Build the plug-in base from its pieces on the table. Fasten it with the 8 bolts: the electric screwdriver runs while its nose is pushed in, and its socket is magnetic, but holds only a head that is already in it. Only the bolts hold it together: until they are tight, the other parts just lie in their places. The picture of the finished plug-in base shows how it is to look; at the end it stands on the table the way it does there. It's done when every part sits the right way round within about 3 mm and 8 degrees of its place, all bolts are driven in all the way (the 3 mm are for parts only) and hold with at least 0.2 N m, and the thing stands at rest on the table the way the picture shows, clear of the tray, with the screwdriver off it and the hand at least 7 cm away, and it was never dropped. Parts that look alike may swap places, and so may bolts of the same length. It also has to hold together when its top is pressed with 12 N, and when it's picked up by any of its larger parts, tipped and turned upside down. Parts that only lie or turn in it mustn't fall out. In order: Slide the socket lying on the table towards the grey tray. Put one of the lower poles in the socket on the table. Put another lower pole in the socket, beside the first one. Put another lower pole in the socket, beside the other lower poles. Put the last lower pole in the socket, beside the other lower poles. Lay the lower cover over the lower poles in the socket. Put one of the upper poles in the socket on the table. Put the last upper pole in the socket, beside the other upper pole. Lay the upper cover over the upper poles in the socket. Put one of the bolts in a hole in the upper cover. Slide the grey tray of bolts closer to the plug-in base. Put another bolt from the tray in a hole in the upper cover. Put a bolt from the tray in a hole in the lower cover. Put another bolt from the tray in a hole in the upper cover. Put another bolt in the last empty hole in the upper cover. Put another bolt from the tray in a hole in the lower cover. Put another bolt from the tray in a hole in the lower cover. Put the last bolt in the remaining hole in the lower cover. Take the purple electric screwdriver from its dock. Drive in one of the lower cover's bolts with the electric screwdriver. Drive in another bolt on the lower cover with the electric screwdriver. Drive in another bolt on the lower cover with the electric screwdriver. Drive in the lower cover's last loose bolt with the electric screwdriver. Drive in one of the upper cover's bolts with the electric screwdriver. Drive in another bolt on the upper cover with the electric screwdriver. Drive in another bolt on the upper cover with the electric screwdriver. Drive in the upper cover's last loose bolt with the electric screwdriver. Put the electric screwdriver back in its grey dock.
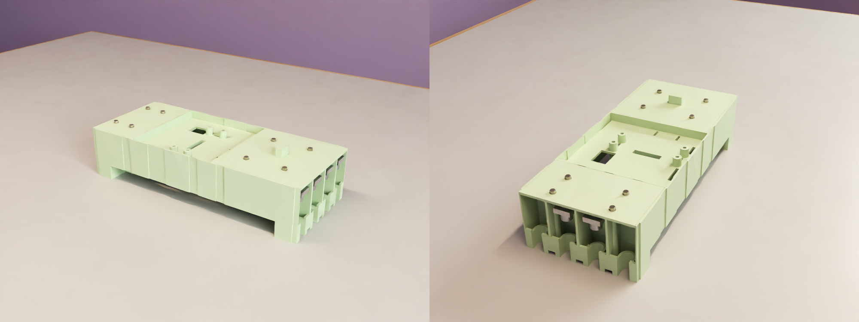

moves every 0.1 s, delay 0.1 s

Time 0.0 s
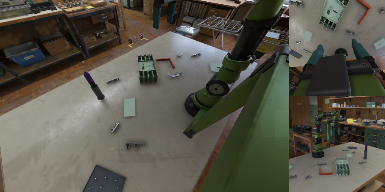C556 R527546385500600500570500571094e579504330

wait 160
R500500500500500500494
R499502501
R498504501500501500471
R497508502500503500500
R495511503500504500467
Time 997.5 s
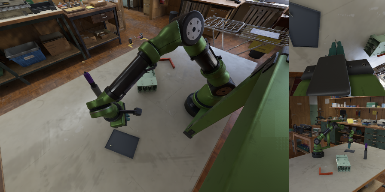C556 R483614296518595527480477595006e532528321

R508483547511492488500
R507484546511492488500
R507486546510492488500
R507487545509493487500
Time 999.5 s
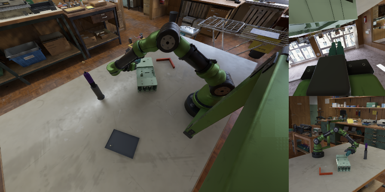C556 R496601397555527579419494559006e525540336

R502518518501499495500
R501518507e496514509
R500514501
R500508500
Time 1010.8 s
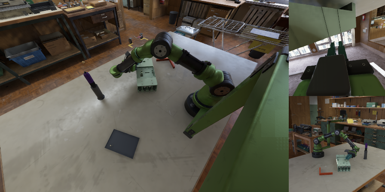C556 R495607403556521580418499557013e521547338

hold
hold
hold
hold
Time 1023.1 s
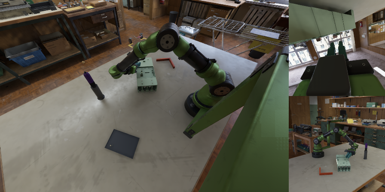C556 R494607392548536580416492554016e526538336

R497501463491497514500
R496501465491497514500
R497501466491497514506
R497501466490497514500
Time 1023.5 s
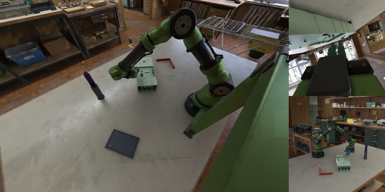C556 R492607376534556576417481552011e534528336

R497502466490498514500
R497502466490498513500
R496503467490498513500
R495503466490498513500
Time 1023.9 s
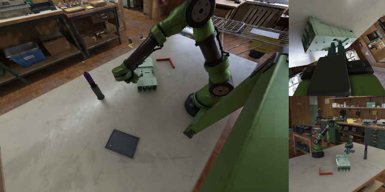C556 R491608361518572567420471552012e542520335

R494502466489498513500
R493502465488498513500
R493503464488498512500e511494503
R492504464488499512500
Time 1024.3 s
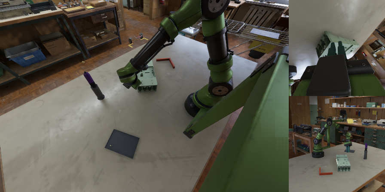C556 R489609346500584555425464555012e548516335

R490503464487499511500
R488502464487499511500
R487503464487499510500
R487503464486499510500
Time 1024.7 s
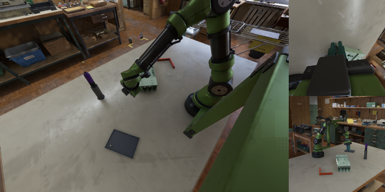C556 R484611330484591538430462561012e551514335

R488504464486499509500
R487504463486499508500
R486505461485499508500
R485505460484500507500
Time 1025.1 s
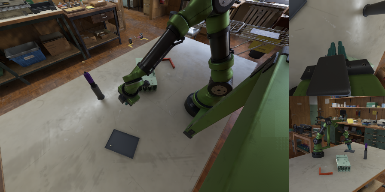C556 R479612313471594519434466567012e551515336

R485505460485500506500
R484505460485499506500e486511505
R484506459484499506500
R484506459484500506500
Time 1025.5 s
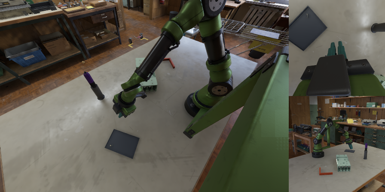C556 R472614296462592497437476574012e545518337

R485507456484499505500
R485507455484499505500
R485507455484499504500
R487509460486499504500
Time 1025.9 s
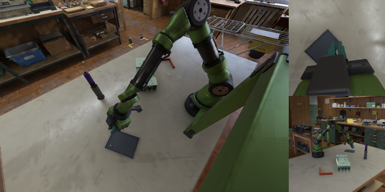C556 R465617277455586475438490577012e538524335

R490513471490500503500
R494514483494500502500e490508487
R498512493
R500508499
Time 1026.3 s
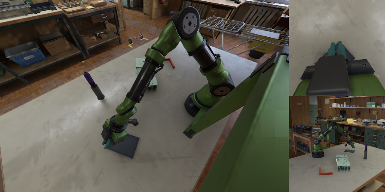C556 R461623263452579462437500578012e531529329

hold
hold
hold
hold
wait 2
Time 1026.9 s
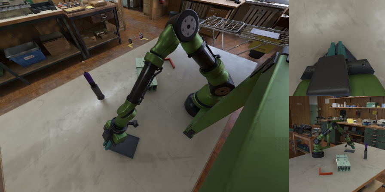C556 R461625263452579461437500578012e531529327

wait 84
R500502500
R500505501
R499510501
R499513500
R499512500
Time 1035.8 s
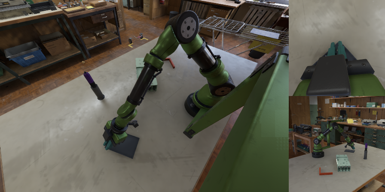C556 R461627263452579461437500578012e530530325

R500509500
R500506500
R500503500
R500502500
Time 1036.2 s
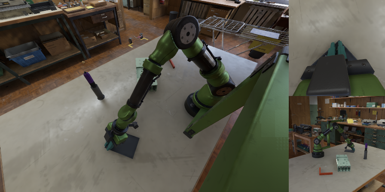C556 R461631263452579461437500578012e529530321

hold
hold
hold
hold
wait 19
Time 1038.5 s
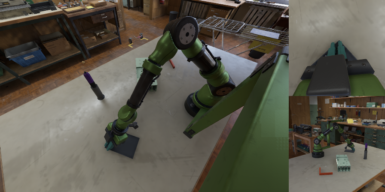C556 R461631263452579461437500578012e529531321

hold
hold
R500501500500500500489
hold
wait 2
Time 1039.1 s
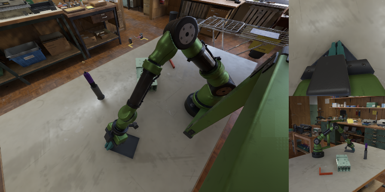C556 R461631263452579461437500578007e529531322

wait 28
R500500500
R501498501
R502496502e502498504
R504494503
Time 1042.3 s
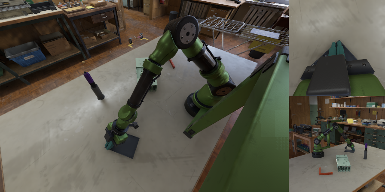C556 R461631263452579461437500578006e530530322

R508494505
R514496509
R516499510
R515501510
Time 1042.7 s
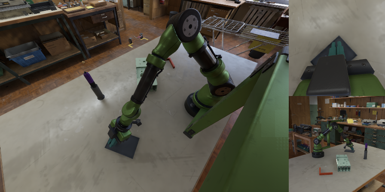C556 R465629266452579461437500578006e532528326

R512503507
R507505504
R503506502
R502505501
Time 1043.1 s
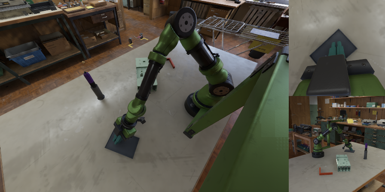C556 R470630269452579461437500578006e532530334

R501503499
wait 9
R500500500500500500514
R500500500500500500507
hold
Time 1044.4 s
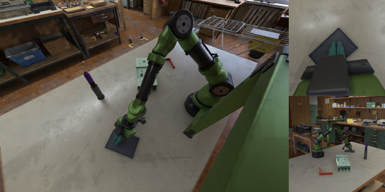C556 R470631269452579461437500578006e531531336

hold
hold
hold
R500499500
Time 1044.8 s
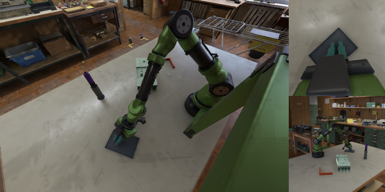C556 R470631269452579461437500578013e531531336

R500497500
R502499500501500497500e506488481
R502499500503501495500e512478458
R496495499503502498500e508487473
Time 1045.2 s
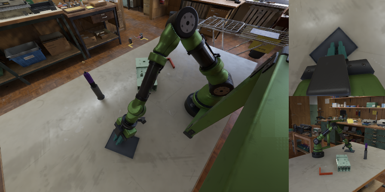C556 R471631269454581462437501578013e532529332

R494493499503503498500e495508516
R498496501505504492500e488519531
R500497501508504487500
R501499499509504485500
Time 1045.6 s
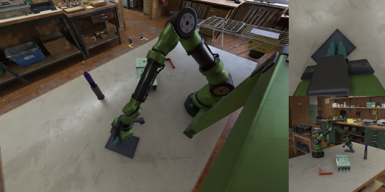C556 R469629269460586470442501581013e531530332

R501499499509504484500
R501499499510504485500
R501499500510504485500
R500499501510505485500
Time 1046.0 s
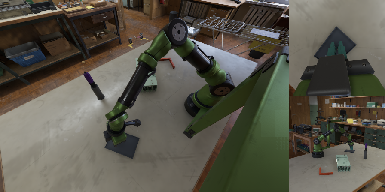C556 R469628268480597486447501585013e526535330

R500498501509505486500
R500498500507504489500
R500499501505503493500
R500499501503501497500
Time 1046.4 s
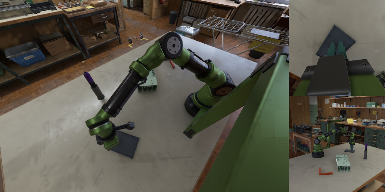C556 R469627269498600498453501588013e522541321

R500500500501500499500
R499500500
hold
hold
hold
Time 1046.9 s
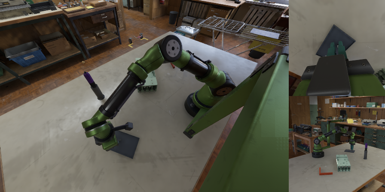C556 R469627269500600500454500589013e522542319

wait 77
R500501501500502500500
R500502501500505500500
R500503501500508500500
R500504501500511500500
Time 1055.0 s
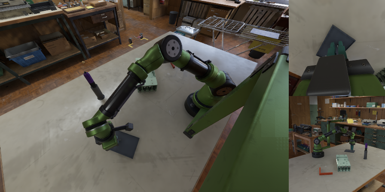C556 R469628269500600500458500591013e522542319

R500506502500512500500
R500507502500511499500
R500508501500508499500
R499508501500504500500
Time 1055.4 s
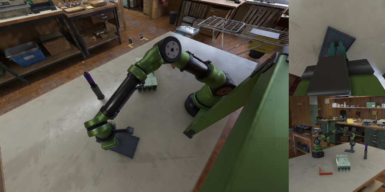C556 R469630270500600500474500596013e521542319

R499507501
R500505501
R500503500
R500502500
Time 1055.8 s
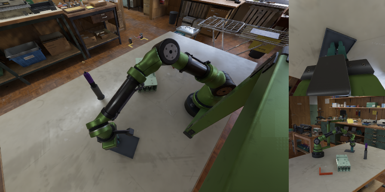C556 R469633270500600500476500597013e521544319

hold
hold
R500500500500500500487
hold
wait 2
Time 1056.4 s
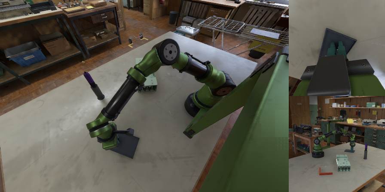C556 R469633270500600500476500597007e520544319

hold
hold
hold
hold
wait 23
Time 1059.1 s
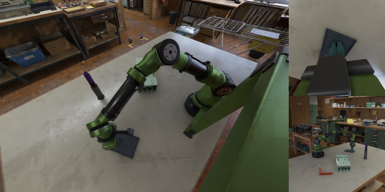C556 R469633270500600500476500597006e520544319

hold
R500498500
R500494500
R501488503501501500500
R502483510503503500500
R504480519506506500500
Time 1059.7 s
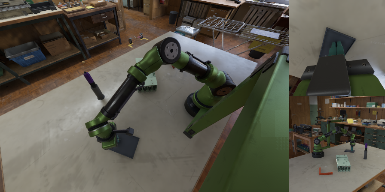C556 R469631271500600500476500597006e521542319

R507480528509509500500e511482505
R510481534512510501500
R510482538513511501500
R510484538512512501500
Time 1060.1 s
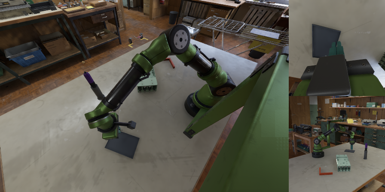C556 R472622282500599513488487598005e526534321

R511486537512512501500
R511486537512512502500
R511485536512512502500
R512486535512513502500
